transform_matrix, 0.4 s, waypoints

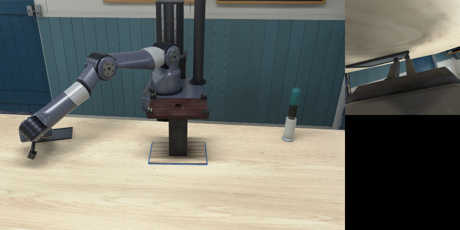R 446 -467 21, -73 -40 -56, 48 -88 0, 18. Base. Camera 1507 201 649, -90 -10 -43, -11 99 -1
matrix: 0.487 0.478 -0.731 0.446 0.268 -0.878 -0.396 -0.467 -0.832 -0.003 -0.555 0.021; gripper: 0.018
base: 0.000 0.000 0.000

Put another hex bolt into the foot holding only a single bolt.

matrix: 0.487 0.478 -0.731 0.445 0.268 -0.878 -0.396 -0.467 -0.831 -0.003 -0.556 0.021; gripper: 0.009
